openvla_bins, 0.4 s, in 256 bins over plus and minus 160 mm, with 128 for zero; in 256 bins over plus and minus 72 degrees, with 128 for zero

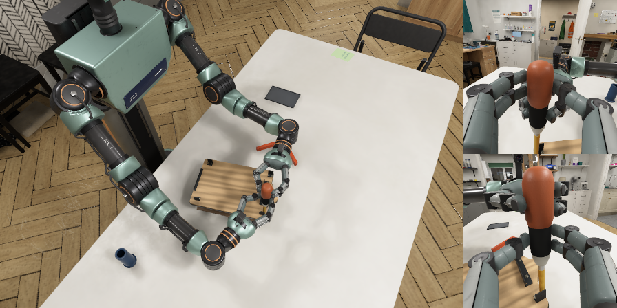R 105 144 965, 67 -63 40, 74 52 -41, 22, tips 0 -19 144, 12 20 146, -12 20 146. L 109 110 930, -37 79 -50, -93 -28 24, 27, tips 0 22 145, 12 -22 146, -12 -22 146. Base. Camera 1088, -5 -56 -83

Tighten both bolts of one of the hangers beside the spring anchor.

128 128 128 128 128 128 16 128 128 128 128 128 128 128 128 128 128 128 127 128 128 128 25 128 128 128 128 128 128 128 128 128 128 128 128
